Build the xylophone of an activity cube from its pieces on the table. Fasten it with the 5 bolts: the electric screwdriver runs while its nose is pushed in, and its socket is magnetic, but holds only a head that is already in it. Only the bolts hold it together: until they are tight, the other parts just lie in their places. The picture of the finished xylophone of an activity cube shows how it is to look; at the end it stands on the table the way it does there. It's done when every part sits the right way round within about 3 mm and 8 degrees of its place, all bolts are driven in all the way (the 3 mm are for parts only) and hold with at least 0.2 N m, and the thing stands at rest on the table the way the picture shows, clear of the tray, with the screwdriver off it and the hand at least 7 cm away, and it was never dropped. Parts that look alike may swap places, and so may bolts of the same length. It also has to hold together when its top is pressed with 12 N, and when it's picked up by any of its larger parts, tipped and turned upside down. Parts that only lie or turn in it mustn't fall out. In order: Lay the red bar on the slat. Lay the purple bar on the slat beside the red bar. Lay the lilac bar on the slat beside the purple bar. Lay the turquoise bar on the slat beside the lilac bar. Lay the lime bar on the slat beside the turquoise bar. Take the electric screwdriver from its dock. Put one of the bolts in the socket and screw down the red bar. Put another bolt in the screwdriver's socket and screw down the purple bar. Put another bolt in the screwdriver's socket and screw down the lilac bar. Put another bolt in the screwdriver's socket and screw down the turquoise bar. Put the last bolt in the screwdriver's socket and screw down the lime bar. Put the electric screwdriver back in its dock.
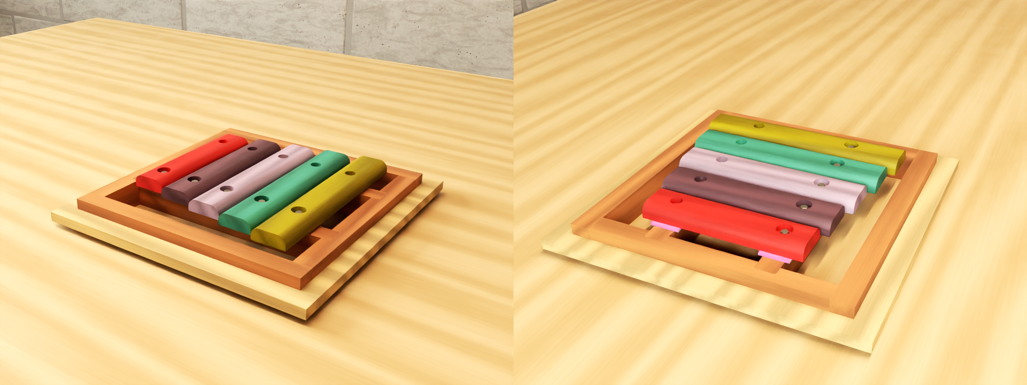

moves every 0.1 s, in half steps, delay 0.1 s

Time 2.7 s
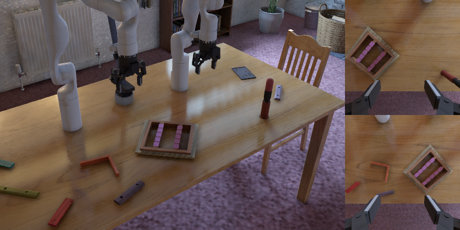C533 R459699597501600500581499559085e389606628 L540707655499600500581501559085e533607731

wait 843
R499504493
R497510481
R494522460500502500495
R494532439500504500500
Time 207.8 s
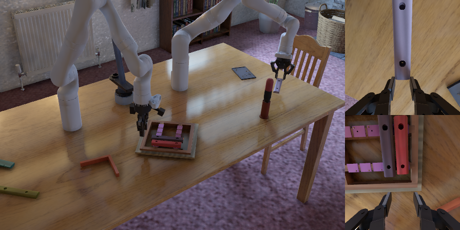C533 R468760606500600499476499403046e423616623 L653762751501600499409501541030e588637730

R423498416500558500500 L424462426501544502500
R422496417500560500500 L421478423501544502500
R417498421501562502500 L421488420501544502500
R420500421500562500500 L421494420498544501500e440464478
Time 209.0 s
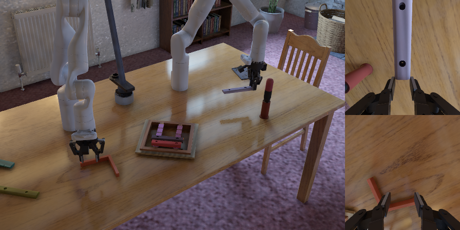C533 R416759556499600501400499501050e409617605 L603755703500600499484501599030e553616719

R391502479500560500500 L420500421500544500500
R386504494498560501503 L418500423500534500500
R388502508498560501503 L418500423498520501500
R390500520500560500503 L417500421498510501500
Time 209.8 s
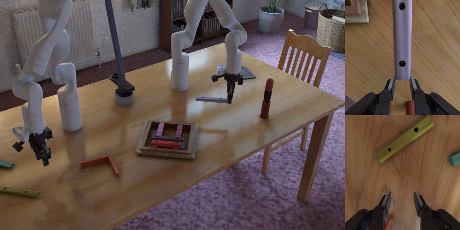C533 R371759557500600501435499576049e395617600 L571755671500600499514501599030e538615709

R403500538500560503500 L420500421
R401500539501560502500 L418502423
R398502539500562500500 L418502425
R396504539500562500500 L418500423
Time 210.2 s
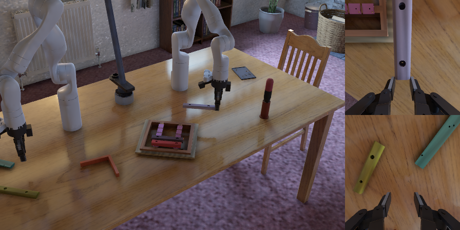C533 R347760567501600501480499598048e385618597 L552755653500600499514501599030e528617699

R397506540501560502500 L418502423e455520455
R400510540501552502500 L420504421
R404514536500540500500 L420510421
R423520528500526500500 L424518426
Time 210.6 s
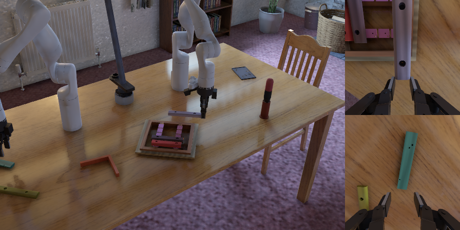C533 R327761574501600501518499598048e377621592 L537755638500600499514501599030e521620692

R454528517500512500500 L428526433
R480532507 L444532445
R491528502 L465538464
R497518500 L487536482
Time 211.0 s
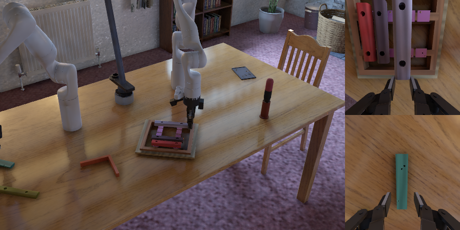C533 R316767578501600501529499596048e366626586 L521761623500600499514501599030e514629679

L496528493
L499516498
L501508502
hold
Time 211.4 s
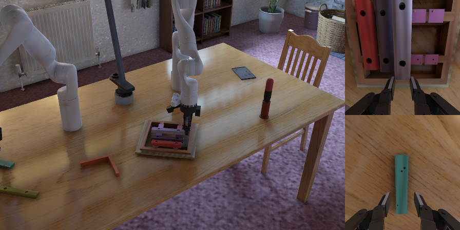C533 R315769578501600501529499596048e365627586 L520766621499600499514501599030e514632677

hold
hold
hold
hold
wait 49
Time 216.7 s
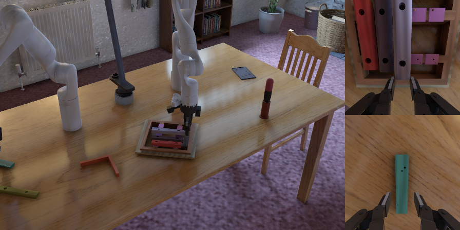C533 R315769578501600501529499596048e365627586 L520766621499600499514501599030e514632677

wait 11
L500504500
L500510500
L498514501
L498512501
L500510500
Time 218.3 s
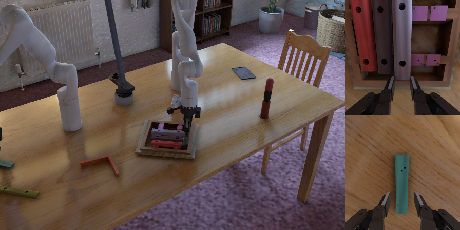C533 R315769578501600501529499596048e365627586 L520769621499600499514501599030e514633676

L500510500
L500508500
L500506500
hold
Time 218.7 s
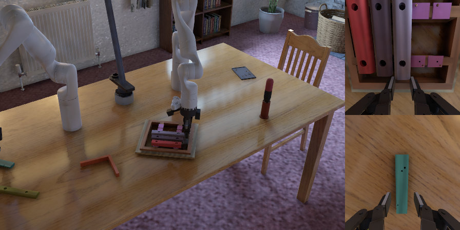C533 R315769578501600501529499596048e365627586 L520770621499600498514502599030e514633675

L500504500
hold
hold
hold
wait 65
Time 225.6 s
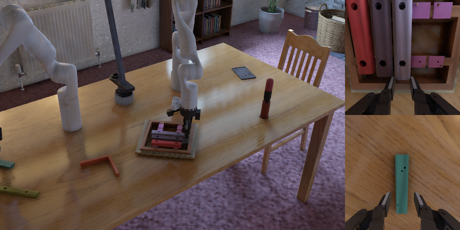C533 R315769578501600501529499596048e365627586 L520771621499600499514501599030e514634675

L500502500502500499515
L500502500502500499511
hold
hold
hold
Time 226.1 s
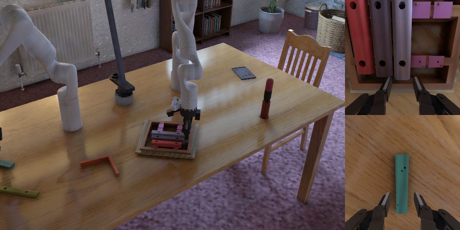C533 R315769578501600501529499596048e365627586 L520771621500600499514501599041e514634674

hold
hold
L500492500
L500484500e494492508
L500472497
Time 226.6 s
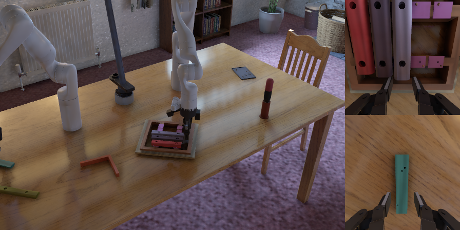C533 R315769578501600501529499596048e365627586 L520771621500600500514501599042e514634675

L502462499
L502460499
L501470502
L500480500
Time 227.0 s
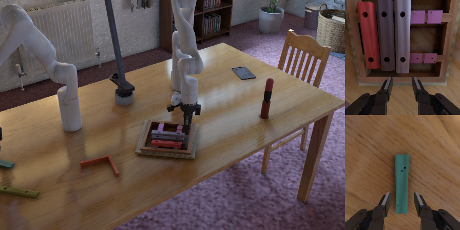C533 R315769578501600501529499596048e365627586 L520763621500600499514501599042e513630679

L500486500
hold
L500498500
hold
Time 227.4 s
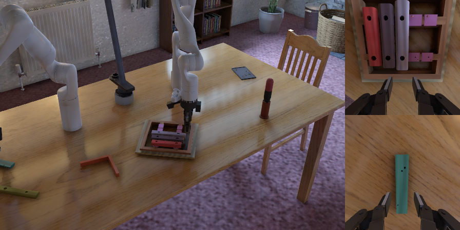C533 R315769578501600501529499596048e365627586 L520760621500600499514501599042e513629680

hold
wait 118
R500506500
R497514500
R497526500
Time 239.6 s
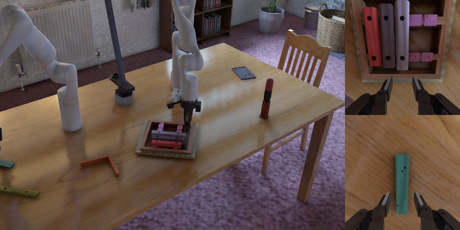C533 R315770578501600501529499596048e364627585 L520760621500600499514501599042e513629680

R496530498
R498530501
R498522501
R501516502
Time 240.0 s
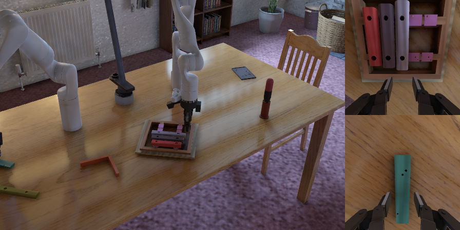C533 R315775578501600501529499596048e361630583 L520760621500600499514501599042e513629680

R500512500
R500508500
R502506499
Re505504493
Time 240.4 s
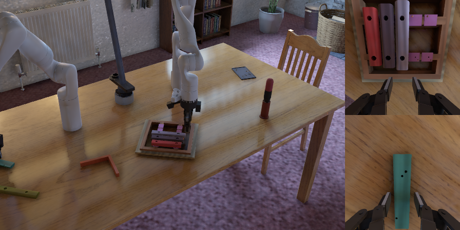C533 R315778578501600501529499596048e359632581 L520760621500600499514501599042e513629680

hold
R500500500
R500500500500502500460
R500500500500502500460
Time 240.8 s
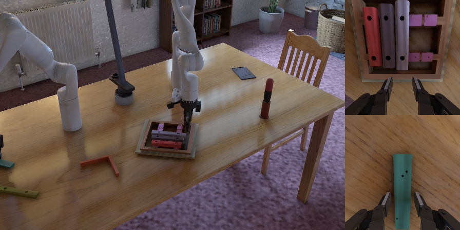C533 R315778578501600501530499595048e360632580 L520760621500600499514501599042e513629680

R500500500500500500460
R500500500500498500461
hold
hold
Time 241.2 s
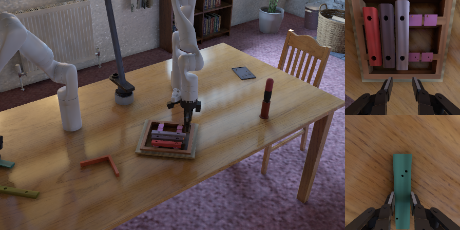C533 R315778578501600501529499596030e360632581 L520760621500600499514501599042e513629680

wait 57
R500492500
R498478501
R504454499
R516430500502500499500
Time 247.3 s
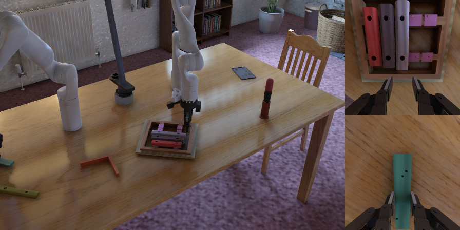C533 R315775578501600501529499596030e361631582 L520760621500600499514501599042e513629680

R541422498505496496500
R568430499509492489500
R587442498512490484500
R595450499514486480500
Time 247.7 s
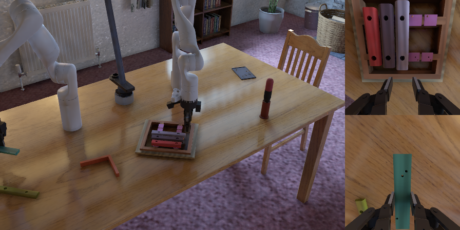C533 R328758578507600505525493597030e376621591 L520760621500600499514501599042e513629680

R602456501516486478500
R608462501514486477500
R606464500511486477500
R608468498511486477500
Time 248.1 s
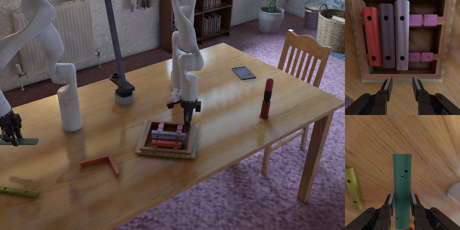C533 R347750578519597514515483597030e383619595 L520760621500600499514501599042e513629680

R608468498513486475500
R608466501513486475500
R608466501510486475500
R611466499510486475500
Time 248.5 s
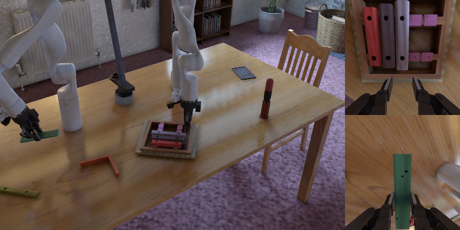C533 R372743579534590526499473596030e389617599 L520760621500600499514501599042e513629680

R609466497510486475500
R609468497509488474500
R609470500509488474500
R608470501509488474500
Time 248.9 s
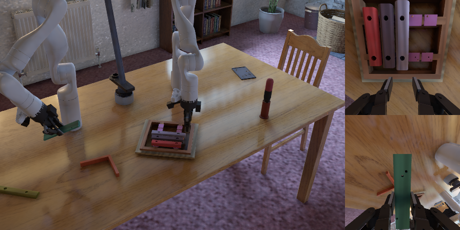C533 R396736579546581536485468593030e393617599 L520760621500600499514501599042e513629680

R606470503507490472500 L500494497
R605468501507492472500 L501486492498500501504
R605466498506490473500 L503476476497498505500
R606466497506490473500 L507470459495496510500
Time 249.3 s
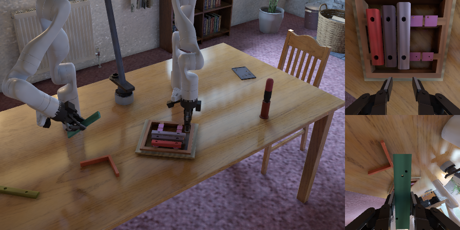C533 R415730579556571543473466590030e395618598 L520758620499600499514502599046e513629680

R605468498506492471500 L508468445487488519500
R602468498506492471500 L507470441481482533500
R603466500505492472500 L511468440478478541500e584498514
R605466498505494472500 L511462440476476545500
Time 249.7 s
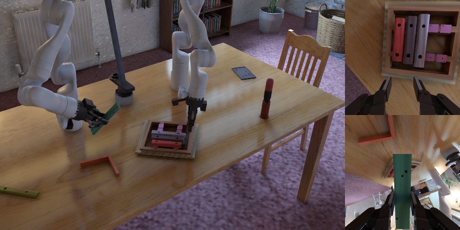C533 R438722579564557551460469586030e399620595 L522752609483598487503513599046e523629681

R605466498505494472500 L511460445474476549505
R606468497505496472500e531522478 L520458450477476552500
R608468498503496470500 L529456464478476554500
R608470498503496470500 L534454478479478555500
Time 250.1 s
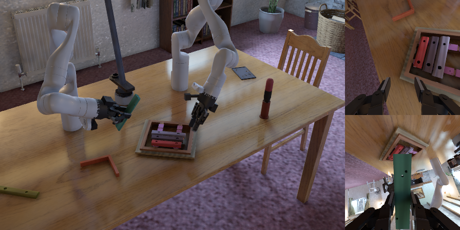C533 R460715579571542556450475583030e405624591 L525743597455583467479526594051e543630685

R608468498503496470500 L541454496481480557500
R608468498505498472500 L543456510485482559497
R608468501503498470500 L545456521485484559500e614552541
R605470504503500470500 L545454527485486561500
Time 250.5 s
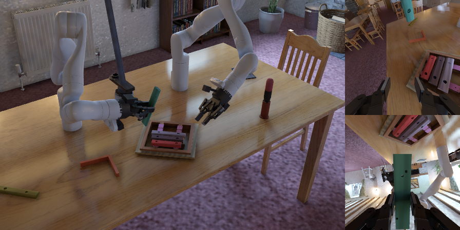C533 R483708580576526560443483580030e412629587 L534733597434556450455524586047e567637693

R604470509503500470500 L537456526486490560500
R603470511505500472500 L526458520488492559500
R601476515504500475500 L502462506488494553500
R595482517503502479500e544526496 L482474489491496548500
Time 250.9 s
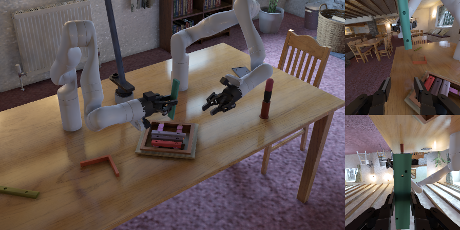C533 R505701582578508562439493579030e419636583 L541724602422521440441511580048e586649701

R581488522501504486500 L465482478492500536500
R560494522501504492500 L466494474496500522500
R540500518 L472496480498500513500
R526502514 L479500489
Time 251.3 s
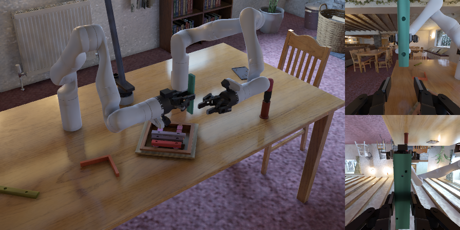C533 R521699587579500561439498579030e427640583 L535721597420501439439502580048e594662698

R515500508 L489500494
R505500503500500500500
hold
hold
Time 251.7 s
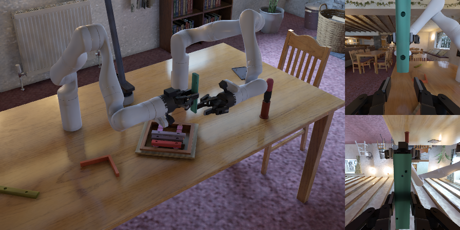C533 R523699589579500561439498579030e429640584 L533721596420500439439501580048e594663697

hold
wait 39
L495500497
L486500491
L478500484
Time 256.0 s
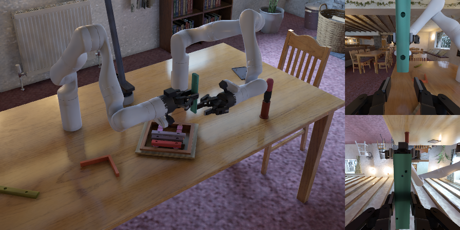C533 R523699588579500561439498579030e429640584 L533721596421500439439501579048e593663697

L477500483
L478500484
L482500489
L488500492
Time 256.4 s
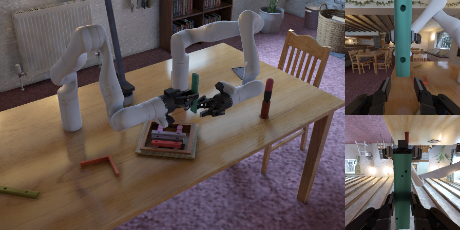C533 R523699589579500561439498579030e429640584 L528721592420500440440501580048e592664693

L491500492
L490500495
L495500497
hold
